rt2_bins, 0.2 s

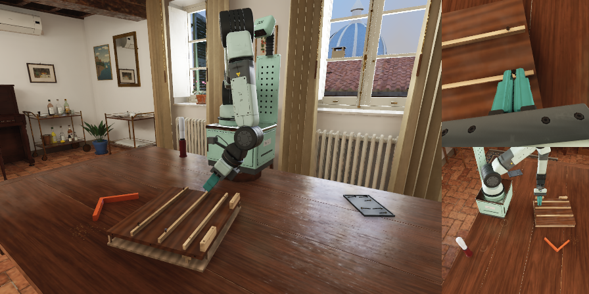R 340 75 82, 13 -59 -80, -97 -24 1, 6. Camera 928 534 406, -80 -55 -24, -57 82 -1

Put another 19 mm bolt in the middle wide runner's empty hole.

0 128 128 126 128 128 128 245
